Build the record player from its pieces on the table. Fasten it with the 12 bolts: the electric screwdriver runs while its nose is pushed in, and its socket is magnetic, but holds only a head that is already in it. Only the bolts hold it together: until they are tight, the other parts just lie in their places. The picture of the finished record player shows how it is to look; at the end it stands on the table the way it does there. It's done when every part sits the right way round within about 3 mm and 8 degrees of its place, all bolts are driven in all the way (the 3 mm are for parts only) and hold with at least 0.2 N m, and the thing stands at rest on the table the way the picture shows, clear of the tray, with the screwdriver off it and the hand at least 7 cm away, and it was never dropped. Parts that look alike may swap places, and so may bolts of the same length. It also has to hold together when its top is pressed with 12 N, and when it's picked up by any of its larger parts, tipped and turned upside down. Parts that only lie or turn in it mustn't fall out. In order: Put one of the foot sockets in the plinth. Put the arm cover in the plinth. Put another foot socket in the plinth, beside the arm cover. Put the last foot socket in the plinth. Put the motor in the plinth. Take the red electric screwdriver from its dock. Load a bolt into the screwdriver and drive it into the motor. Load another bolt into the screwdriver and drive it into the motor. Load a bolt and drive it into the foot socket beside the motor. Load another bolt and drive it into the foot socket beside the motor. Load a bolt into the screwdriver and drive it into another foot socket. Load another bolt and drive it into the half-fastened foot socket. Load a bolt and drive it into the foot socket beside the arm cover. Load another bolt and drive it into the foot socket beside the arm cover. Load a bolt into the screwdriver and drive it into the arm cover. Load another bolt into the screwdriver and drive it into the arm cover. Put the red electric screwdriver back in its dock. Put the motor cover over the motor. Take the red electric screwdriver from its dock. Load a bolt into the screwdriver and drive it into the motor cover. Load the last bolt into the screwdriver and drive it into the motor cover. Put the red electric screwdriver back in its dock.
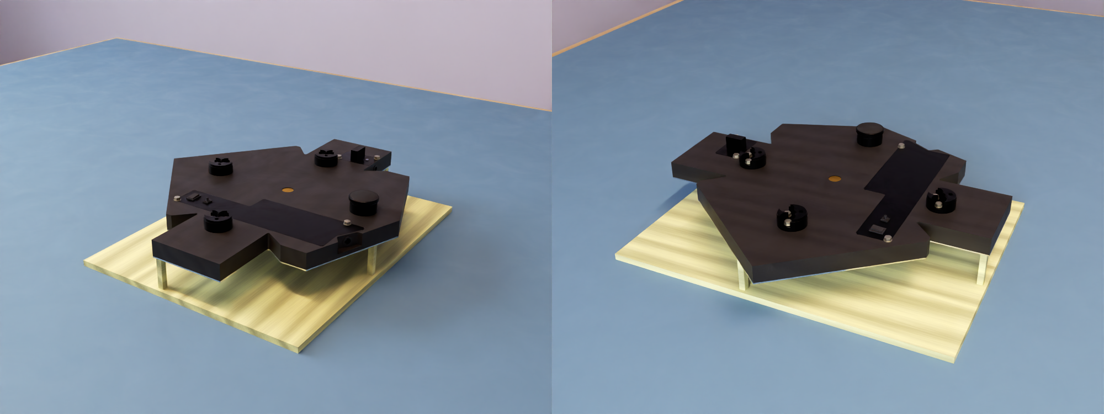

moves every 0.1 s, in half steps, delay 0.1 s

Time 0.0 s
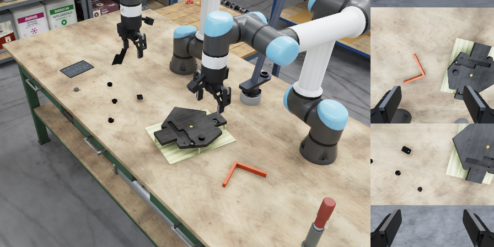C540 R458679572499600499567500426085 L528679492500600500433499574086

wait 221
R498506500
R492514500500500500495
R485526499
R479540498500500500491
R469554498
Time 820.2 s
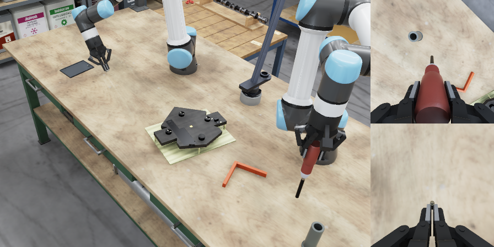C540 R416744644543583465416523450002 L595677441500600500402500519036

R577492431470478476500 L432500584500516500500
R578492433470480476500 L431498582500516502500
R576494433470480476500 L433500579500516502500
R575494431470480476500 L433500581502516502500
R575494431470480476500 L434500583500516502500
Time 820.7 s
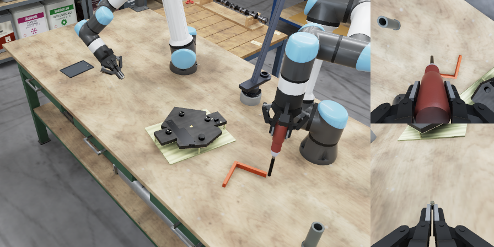C540 R436742626567561457433523429002 L577678463501600500406501533036

R575492431470480476500 L435500581500516502500
R579492430470478476500 L435502581500516502500
R579490430470478476500 L437502579502516502500
R580492432470480476500 L438502576502516502500
R575494437470482476500 L436502577502516502500
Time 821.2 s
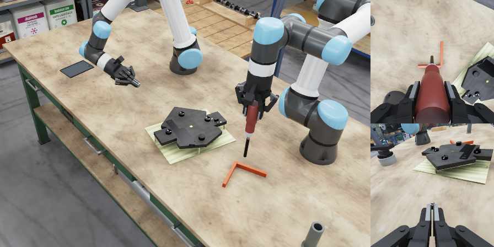C540 R457740607585534460453514413002 L560678485501600500412501547036

R568496443473484477500 L432500578502518502500
R555496450478486482500 L432498578500518502500
R543496460483488485500 L432498578500516502500
R531498471488492490500 L431500582502516502500
R519502484492496493500 L433502581502516502500
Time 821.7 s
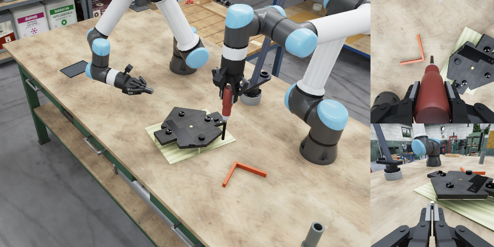C540 R472738594594512468468502405002 L542679506500600499420501560036

R511502492 L434502583502516502500
L435502581502516500500
L433500581500516502500
L437498581500516502500
L437496581502516502500
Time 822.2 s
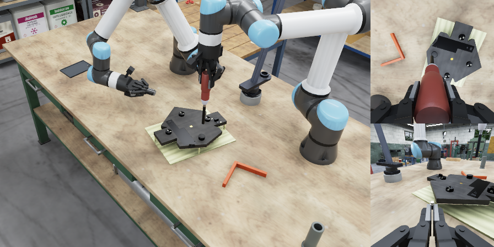C540 R474738592595510469469500405002 L525679529500600499430501572036

L435496579502516502500
R500500498 L433498581500516502500
L435502579500516500500
R500500500 L435504581502516500500
L435502581502516502500
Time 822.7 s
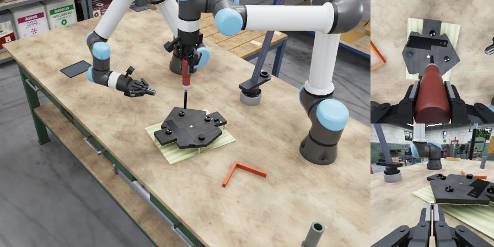C540 R474739592595510469469500405002 L508679551501600499442501581036

L433500581500516502500
L431500582500516502500
L431502582502516500500
L431502582502516500500
L432504578502516502500
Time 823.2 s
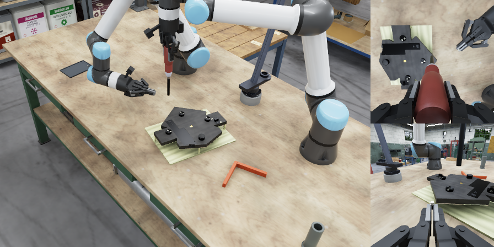C540 R474739592595510469469500405002 L490680574501600500455501589036

L439506572500514502500
L453510557500512502500
L464514544500510502500
L478514529
L487516517502502500500
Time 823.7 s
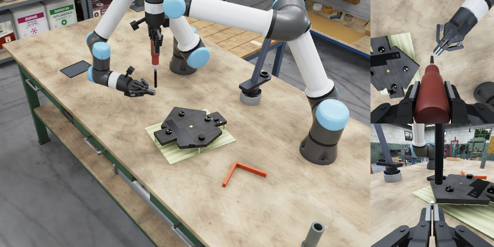C540 R474739592595510469469500405002 L477683590500600500465500594036

L493510506502502500500
L498510500
L500504498
hold
hold
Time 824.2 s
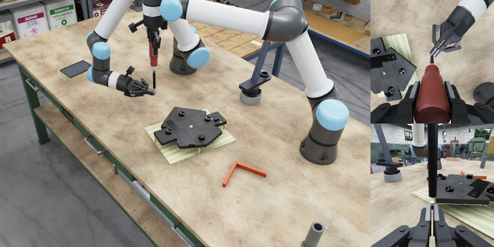C540 R474739592595510469469500405002 L476686591500600500466500594036

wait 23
L500500502
L502506502
L502510502
L502508500
L500506500
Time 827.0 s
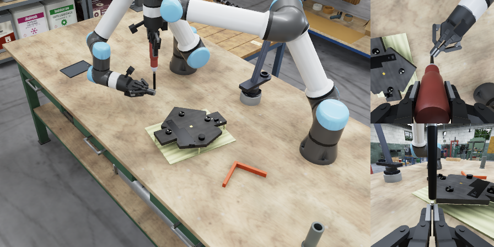C540 R474739592595510469469500405002 L476687591500600500466500594036

L500504500
L500504500
L500504500
R500498500 L500504500
R500498500 L502506500
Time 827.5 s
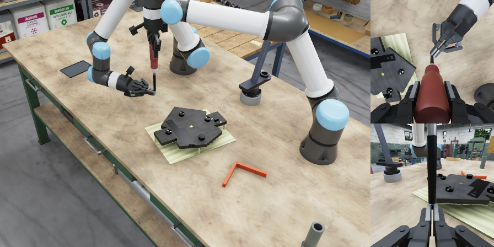C540 R474739592595510469469500405002 L476689591500600500466500594036

L502510500
L502512500
L500510500
L500508500
L500504502
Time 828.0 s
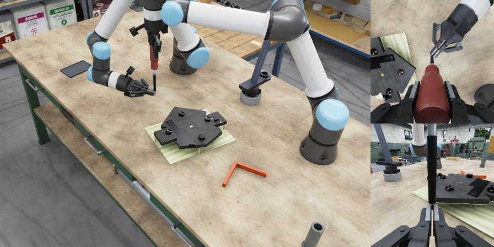C540 R474739592594510469469500405002 L477690591500600500466500594035

L500500500
L500498500
L500500500
hold
hold
hold
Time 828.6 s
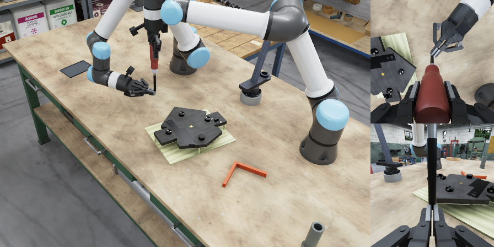C540 R474739592595510469469500405002 L477689591500600500466500594036

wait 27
R500498500500500498514
R500500500500500498509
R500500500500500500500
hold
hold
R498500500 L500498498
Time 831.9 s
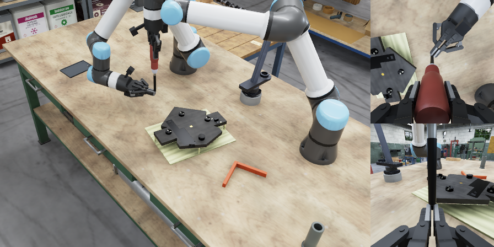C540 R474739592595510469469500405016 L477689591500600500466500594036

R492500502 L501492496
R483500508502502502500 L508490488
R475500516505504503500 L516490478
R465500526509508504500 L525490464
R452500537516512507500 L532492450
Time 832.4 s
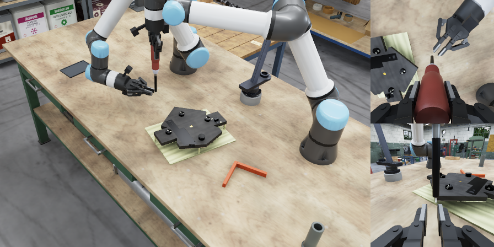C540 R471738594594511468467501405015 L478689589500600500466500594036

R443500549522518510500 L542494436
R439502558527524513500 L550498426
R438504564532526516500 L553502423
R432504567535528519495 L553502419
R429504572537530519500 L554504415
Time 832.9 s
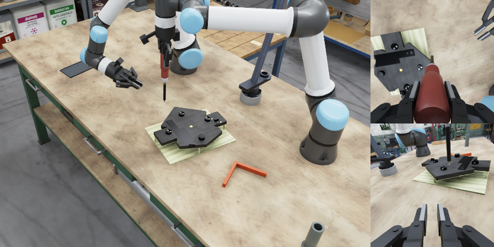C540 R456739608585528455450517415015 L490688572500600501466499594036

R429504572537530519500 L554502417
R429506572537530519500 L554504417
R429504572537530519500 L554506417
R430504574539530518500 L555506419
R431504578539530518500 L555502421
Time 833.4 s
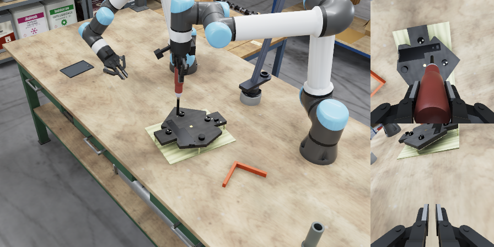C540 R436740627564556447425531442010 L504690549500600501466499594036

R429506578539530520503 L552504426
R430508576537528521500 L544508436
R432508576537528519500 L536514446
R431510578539530518495 L529518455
R429508578539532518500 L521520471
